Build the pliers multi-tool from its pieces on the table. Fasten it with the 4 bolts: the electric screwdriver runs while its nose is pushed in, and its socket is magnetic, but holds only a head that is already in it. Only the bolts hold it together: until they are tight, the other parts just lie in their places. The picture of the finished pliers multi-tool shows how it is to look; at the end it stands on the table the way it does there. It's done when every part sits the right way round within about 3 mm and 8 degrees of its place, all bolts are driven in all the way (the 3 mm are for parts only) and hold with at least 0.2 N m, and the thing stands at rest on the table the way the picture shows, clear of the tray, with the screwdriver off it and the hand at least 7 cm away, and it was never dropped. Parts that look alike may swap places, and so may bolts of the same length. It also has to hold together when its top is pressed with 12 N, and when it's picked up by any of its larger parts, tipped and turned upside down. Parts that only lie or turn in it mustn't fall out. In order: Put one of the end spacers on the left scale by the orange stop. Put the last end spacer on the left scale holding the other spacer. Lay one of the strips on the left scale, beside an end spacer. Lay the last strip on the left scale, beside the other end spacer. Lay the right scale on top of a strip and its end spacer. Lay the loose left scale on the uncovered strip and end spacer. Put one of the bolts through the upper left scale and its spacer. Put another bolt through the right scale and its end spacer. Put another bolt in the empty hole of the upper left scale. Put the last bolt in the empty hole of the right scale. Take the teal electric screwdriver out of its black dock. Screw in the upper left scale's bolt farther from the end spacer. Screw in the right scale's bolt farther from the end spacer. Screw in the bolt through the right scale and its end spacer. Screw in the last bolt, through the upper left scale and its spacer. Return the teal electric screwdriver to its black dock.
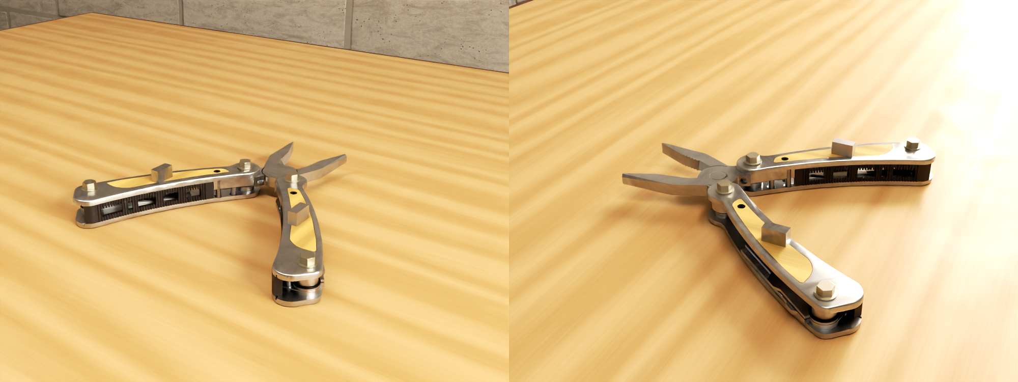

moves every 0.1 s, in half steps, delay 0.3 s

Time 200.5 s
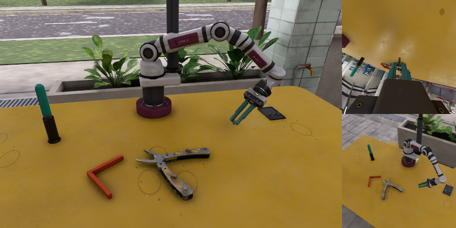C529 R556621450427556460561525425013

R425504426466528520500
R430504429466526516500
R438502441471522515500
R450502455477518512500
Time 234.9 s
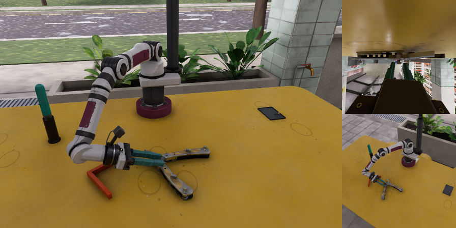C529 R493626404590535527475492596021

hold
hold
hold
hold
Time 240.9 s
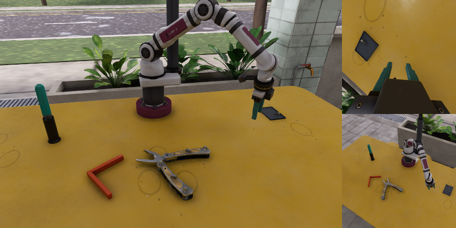C529 R593621473508596525443525422038

R585518564478472496500
R580524560480474496500
R571524553482478497500
R561520544484482497500
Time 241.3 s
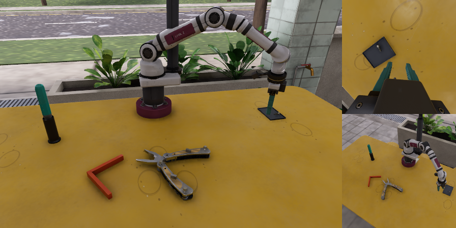C529 R610624486505599511461512409038

R544516533489486496500
R528512522494490497500
R514508511
hold
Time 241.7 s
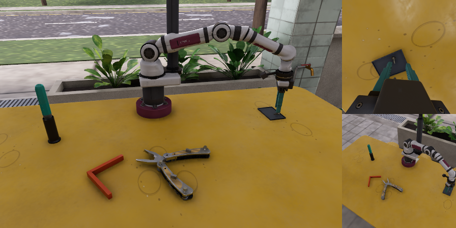C529 R622628495505600501474502403038

hold
hold
hold
hold
hold
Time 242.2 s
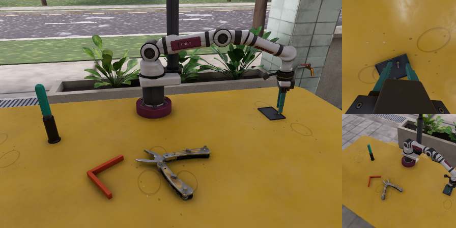C529 R624629496506600500476501403038

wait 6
R500500500500500500479
hold
R500502502500496500500
R500504502500492500500
R500506502500490500500
R500506502500488500500
R502506502500486500500
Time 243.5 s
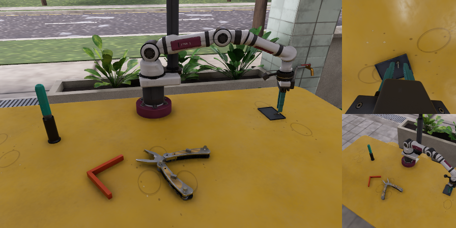C529 R624630497506600500479501402017

R502508502500486500500
R500510502500486500500
R500512502500490500500
R500514500500494500500
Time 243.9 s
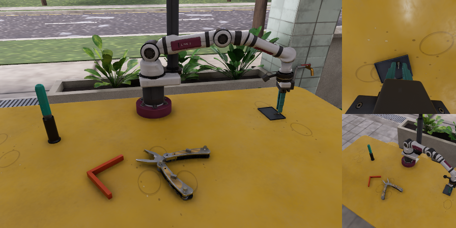C529 R624631497506600501488501401017

R500516500500496498500
R500514500
R500512500
R502510500
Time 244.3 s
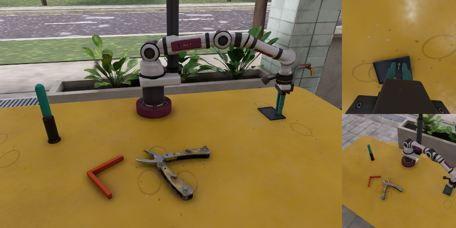C529 R624634497506600501494501400017

hold
R500502500
R500502498500500500483
hold
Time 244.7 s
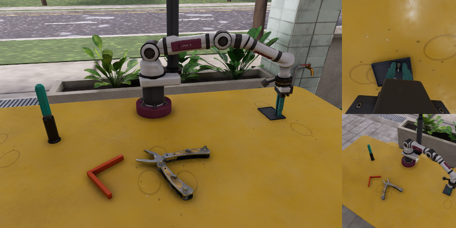C529 R624636497507600501494502400017

R500500500
hold
hold
hold
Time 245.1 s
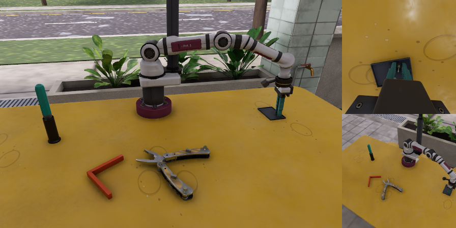C529 R624636497507600501494502400013

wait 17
R498496500
R498488498
R493476493500496500500
R483464482500486502500
R470460468500476502500
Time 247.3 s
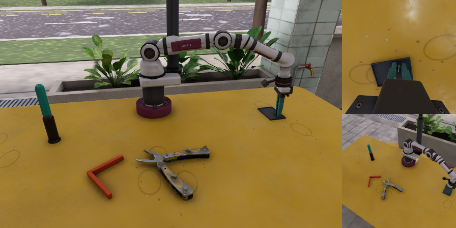C529 R624635497507600501494501400013

R453462448500464502500
R435466434500454502500
R424472430500448502500
R418480429500444502500
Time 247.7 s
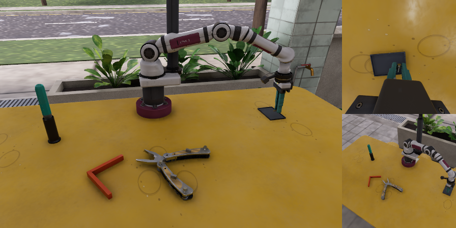C529 R618628490507600502511501401013

R414492430500442502500
R413506436500444502500
R413522442498444502500
R418536449498446502500
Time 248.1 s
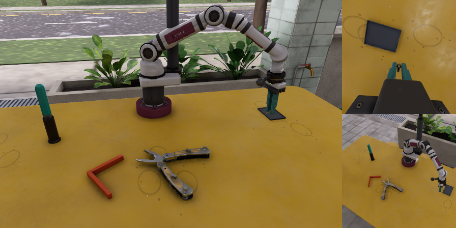C529 R601623476507600505548501412013

R426544459500452502500
R441544470500464502500
R463536481498478502500
R482528488498488502500
